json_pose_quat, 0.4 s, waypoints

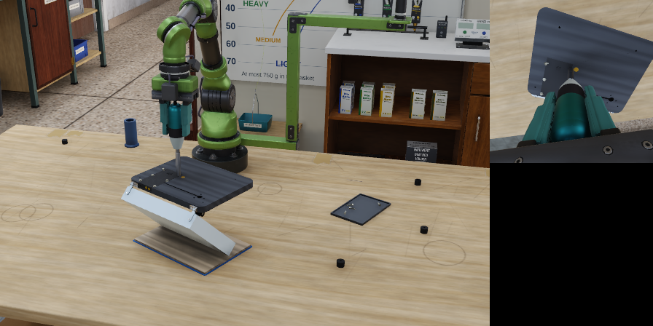R 455 41 287, 7 0 -100, -1 100 0, 36. Camera 1824 575 840, -88 -24 -40, -26 97 -1
{"arm": {"position": [0.455, 0.041, 0.287], "rotation": [0.033, -0.007, 0.999, -0.001], "gripper": 0.036}}

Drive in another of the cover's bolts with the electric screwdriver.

{"arm": {"position": [0.455, 0.041, 0.284], "rotation": [0.032, -0.007, 0.999, -0.001], "gripper": 0.026}}
